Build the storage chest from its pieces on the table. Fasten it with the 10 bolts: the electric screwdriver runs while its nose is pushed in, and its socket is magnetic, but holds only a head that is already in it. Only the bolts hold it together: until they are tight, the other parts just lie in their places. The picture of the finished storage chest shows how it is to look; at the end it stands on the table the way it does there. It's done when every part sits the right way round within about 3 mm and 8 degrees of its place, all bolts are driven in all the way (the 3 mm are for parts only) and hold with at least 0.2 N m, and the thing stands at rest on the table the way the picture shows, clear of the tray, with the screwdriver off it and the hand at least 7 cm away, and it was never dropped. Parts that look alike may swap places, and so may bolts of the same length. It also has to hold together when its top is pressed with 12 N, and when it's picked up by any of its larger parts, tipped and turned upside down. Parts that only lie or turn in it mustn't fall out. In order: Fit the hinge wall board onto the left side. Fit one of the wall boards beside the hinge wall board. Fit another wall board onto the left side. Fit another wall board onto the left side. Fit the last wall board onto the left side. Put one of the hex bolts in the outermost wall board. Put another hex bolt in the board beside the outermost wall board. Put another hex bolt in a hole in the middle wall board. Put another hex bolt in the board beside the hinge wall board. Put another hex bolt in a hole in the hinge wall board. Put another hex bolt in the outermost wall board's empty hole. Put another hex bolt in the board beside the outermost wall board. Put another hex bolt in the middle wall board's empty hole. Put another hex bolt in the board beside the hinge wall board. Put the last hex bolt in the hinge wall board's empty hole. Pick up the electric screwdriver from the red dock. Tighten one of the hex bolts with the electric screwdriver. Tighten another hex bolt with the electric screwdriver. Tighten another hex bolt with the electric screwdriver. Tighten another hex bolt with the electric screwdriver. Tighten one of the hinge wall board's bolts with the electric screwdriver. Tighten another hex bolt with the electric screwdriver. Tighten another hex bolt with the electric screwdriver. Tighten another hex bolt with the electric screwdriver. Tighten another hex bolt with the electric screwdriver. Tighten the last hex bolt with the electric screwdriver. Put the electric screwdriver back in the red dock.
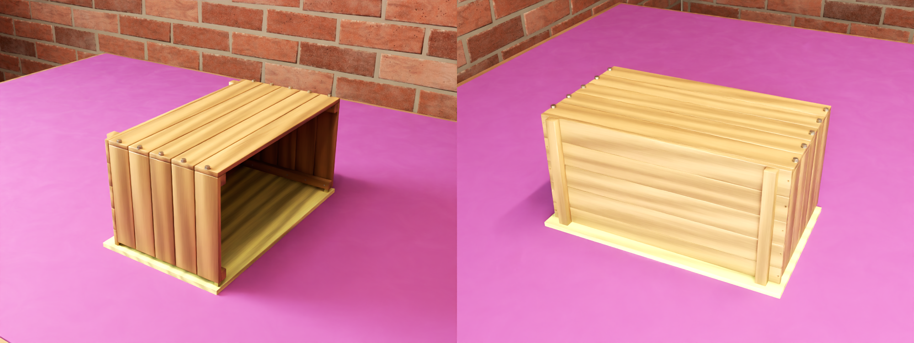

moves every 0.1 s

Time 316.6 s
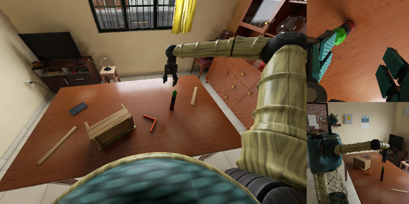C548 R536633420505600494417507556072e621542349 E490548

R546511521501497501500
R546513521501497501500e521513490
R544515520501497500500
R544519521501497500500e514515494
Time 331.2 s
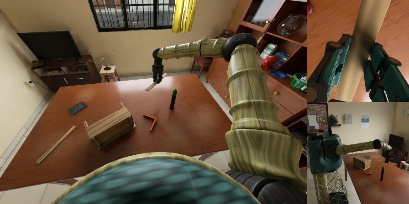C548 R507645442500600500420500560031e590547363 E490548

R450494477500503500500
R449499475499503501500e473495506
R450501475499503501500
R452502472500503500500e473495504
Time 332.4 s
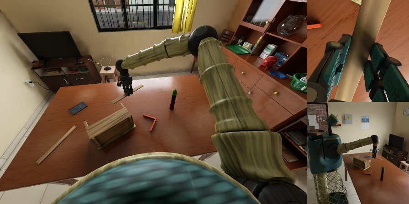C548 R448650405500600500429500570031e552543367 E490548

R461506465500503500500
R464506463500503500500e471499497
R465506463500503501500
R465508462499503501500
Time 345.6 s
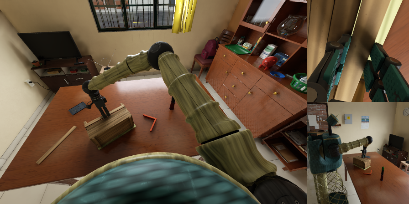C548 R411665364514598483439522576031e509554361 E490548

hold
hold
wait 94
R500500500500500500515
R500500500500500500512
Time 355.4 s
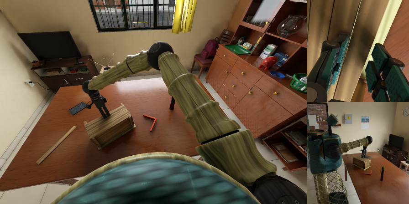C548 R410665364514598483439522576048e509554361 E490548

hold
hold
hold
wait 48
R500500499502500502500
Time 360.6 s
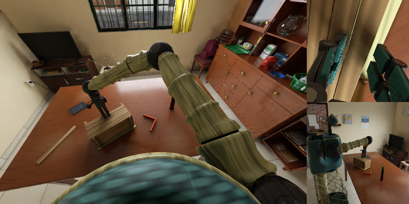C548 R410665364514598483439522576043e509554361 E490548

R501499498505500504500
R502498498506500505500e509489501
R502498497506500505500
R502499498504500503500
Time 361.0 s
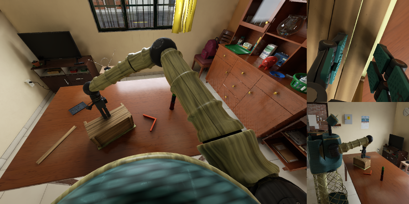C548 R411665363508599490438513577043e512550361 E490548

R502500497
hold
R501501498
hold
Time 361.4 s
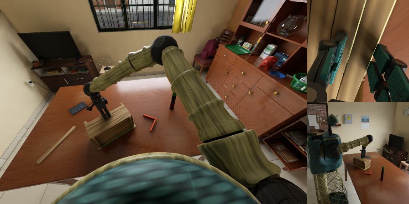C548 R412665362506600492438510578043e513548361 E490548

hold
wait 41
R499497500501500501500
R499494500503500503460
R502489503505500504460
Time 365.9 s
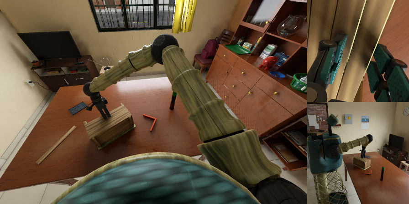C548 R411664362505600493438509578043e513547361 E490548

R507486506505500504460
R517489514504500503482e522487504
R528494523
R534498528
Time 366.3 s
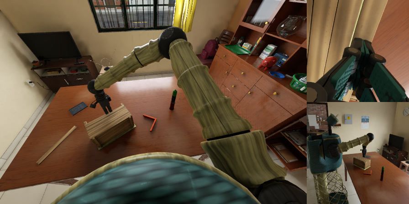C548 R418660368500600500437500578000e522542362 E490548

R535500529e534500507
R535500528
R535499527e533501506
R535498528
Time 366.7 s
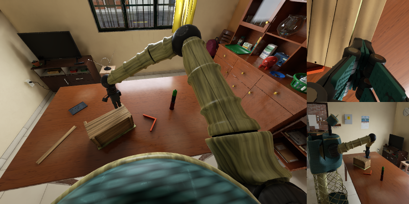C548 R433659380500600500437500578000e536541365 E490548

R535500529
R531502526e527504503
R526505520
R517509512
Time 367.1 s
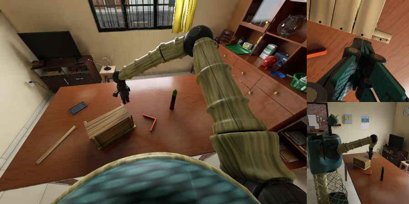C548 R447660391500600499437500578000e548542367 E490548

R507512505
R501512500
R500508499
R501504500
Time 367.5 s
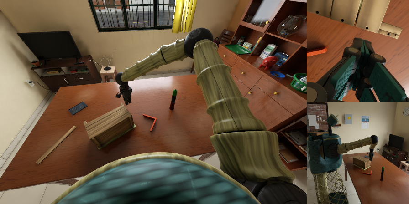C548 R449665393500600500437500578000e548544367 E490548

hold
hold
hold
hold
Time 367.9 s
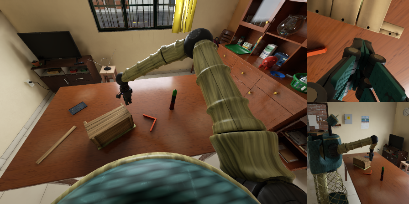C548 R449665393500600500437500578000e548544367 E490548

hold
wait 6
R499500499
R498500499
R497499499
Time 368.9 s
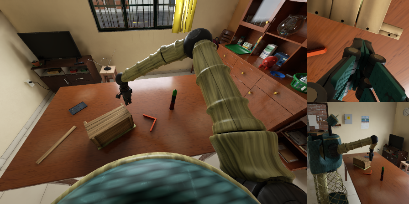C548 R449665392500600500437500578000e547544367 E490548

R497499498
R497500498e501502501
R498500498
R498500499
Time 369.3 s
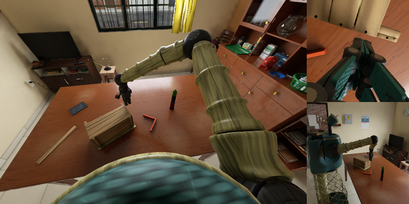C548 R447666392500600500437500578000e547545367 E490548

R497500498
R497500498
R498500498
R498500498
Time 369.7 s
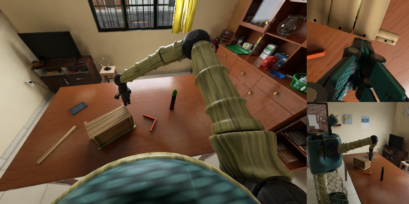C548 R447666391500600500437500578000e546545367 E490548

hold
hold
hold
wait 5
R500499500
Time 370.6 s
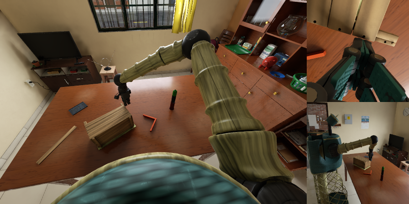C548 R446666391500600500437500578000e546545367 E490548

R502498502
R503495503
R503490502
R498486499500500500540
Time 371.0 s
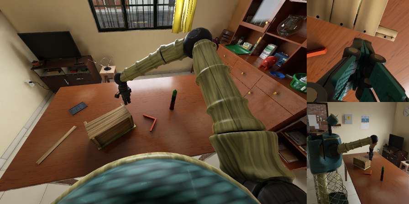C548 R447663392500600500437500578000e547544367 E490548

R489486493500500500540
R479490485500500500536e486496498
R470496477
R465500473
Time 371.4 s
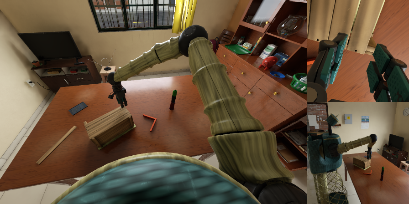C548 R437660384500600500437500578043e541541366 E490548

R464500471e469500495
R465500471
R467502472
R468502473e471502495
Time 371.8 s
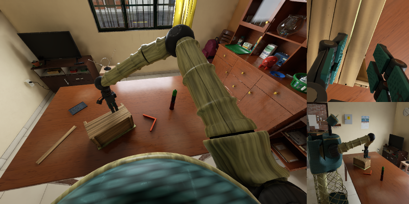C548 R423659372500600500437500578043e527540363 E490548

R467501473
R470501476
R478503482499500499500e479507495
R487505490498501499500
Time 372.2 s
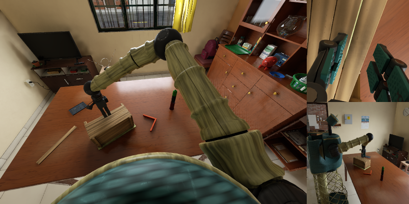C548 R412661363502600499437502578043e516542361 E490548

R494508496497500498500
R498508500496500498500
R499508499496500498500
R500507499497500498500
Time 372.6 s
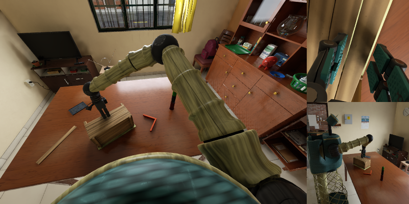C548 R411664362505600493438508578043e513548361 E490548

R500504499
R501502499499500499500
R502501498
hold
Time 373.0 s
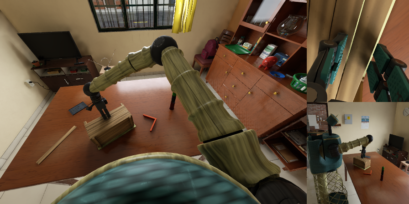C548 R411665362506600492438510578043e512549361 E490548

R501501499
R501501499
hold
hold
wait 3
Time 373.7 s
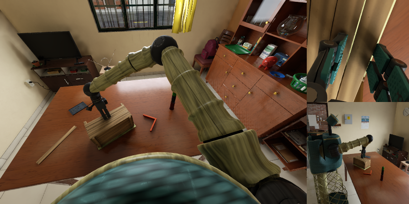C548 R411665362506600492438510578043e513549361 E490548

hold
hold
hold
hold
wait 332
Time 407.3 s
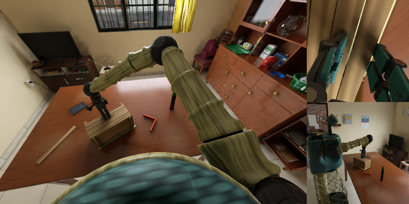C548 R411665362506600492438510578043e513549361 E490548

R501497500
R501493499
R503485496501500500500
R506476493501500501500e511482499
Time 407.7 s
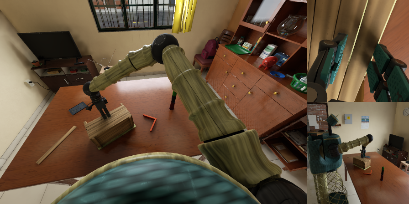C548 R412662361506600493438510578043e513546360 E490548

R509468487502500502500
R513463481502500502500e518468496
R515462475502500502500
R517464472502500502500e521464492
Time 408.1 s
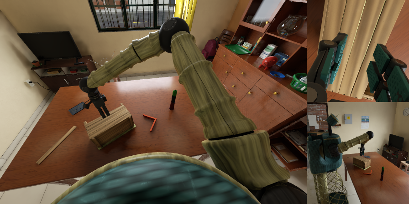C548 R417648353503600496438505578043e521532359 E490548

R517469473502500501500
R516473476502500501500e516474492
R511479482
R507486487501500501500
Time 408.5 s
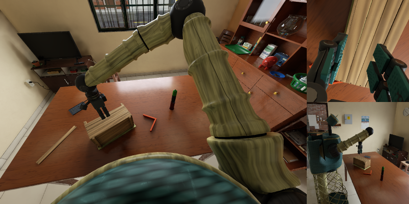C548 R424635343500600499438501578043e528520355 E490548

R503492492
R501495495
hold
hold
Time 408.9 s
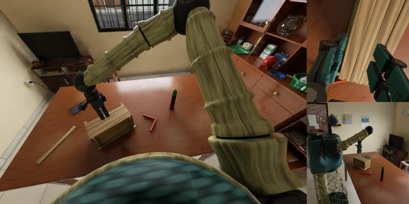C548 R425633341500600500438500578043e530517354 E490548

R501500500
hold
hold
hold
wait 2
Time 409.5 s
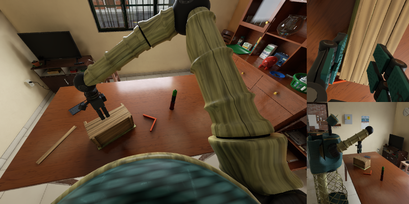C548 R425633341500600500438500578043e530517354 E490548

R498500499 B500500504
R495500497500499500500 B500500511
R490500494500498500500 B500500518
R487500492500497500500 B500500524
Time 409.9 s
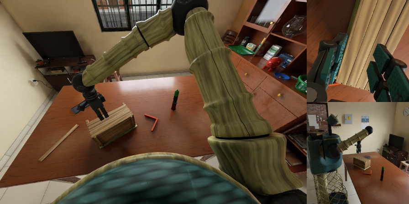C548 R423633340500600500436500577043e527517354 E490548

R486500491500497500500e488504499 B500500531
R486500491500497500500 B500500538
R486500490500497500500 B500500545
R487500491500497500500 B500500550
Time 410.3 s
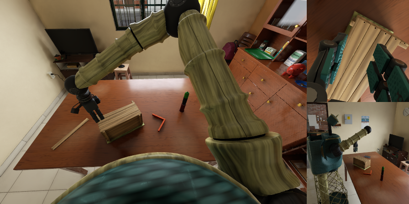C548 R417633336500600500433500574043e522519353 E490548

R488500491500497500500 B500500556
R489499491500497500500e489503498 B500500561
R489499492 B500500566
R489500492501498500500 B500500571
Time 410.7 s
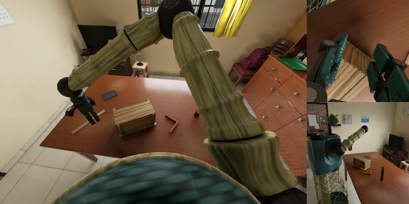C548 R412633332500600499430500572043e517520352 E490548

R490500492501497500500 B500500575
R492499492 B500500578
R494500494500499500500 B500500579
R495500496500499500500 B500500582
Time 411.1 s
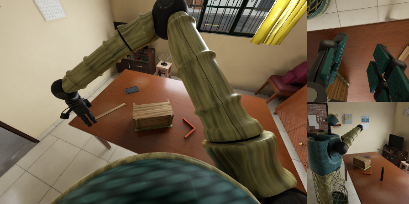C548 R409633329500600500428500570043e509519350 E490548

R495500496500498500500e497504501 B500500584
R495500496 B500500586
R497500497 B500500585
B500500584
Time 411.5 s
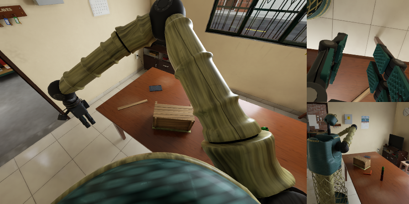C548 R407633328500600500427500568043e507521350 E490548

B500500584
R501500501 B500500583
R502500501 B500500581
R503500502 B500500578
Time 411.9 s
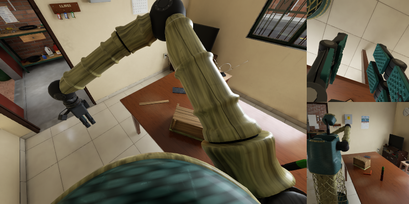C548 R407633328500600500427500568043e508520350 E490548

R505499504500501500500 B500500573
R506499505500502501500 B500500571
R507500505500502501500 B500500566
R507500505500502500500 B500500561
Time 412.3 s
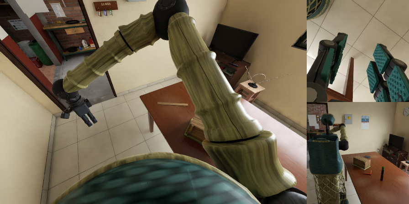C548 R410633330500600500428500570043e515520351 E490548

R509500506500502500500 B500500556
R510499507500502500500 B500500551
R510499507500502500500 B500500545
R511500508500503500500e511501504 B500500538
